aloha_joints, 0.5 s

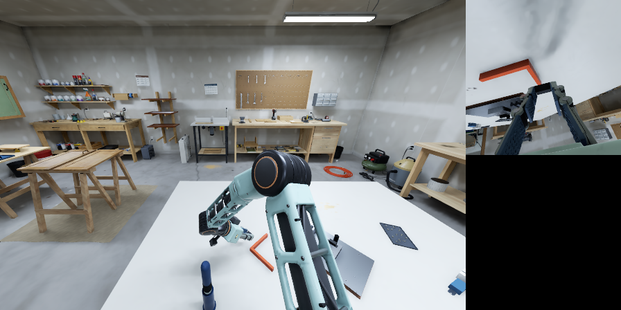R joints -4 43 31 111 -85 64 -38, 556 68 98, 45 -55 -70, 77 64 0, 31. Torso joints 305. Base. Camera 13 135 719, 93 0 -37, 0 -100 0
[-0.074, 0.751, 0.537, 1.943, -1.477, 1.123, -0.657, 0.22, 0.305, 0.000, 0.000, 0.000]

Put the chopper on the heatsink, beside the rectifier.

[-0.075, 0.750, 0.538, 1.944, -1.477, 1.124, -0.656, 0.16, 0.305, -0.010, -0.076, 0.000]
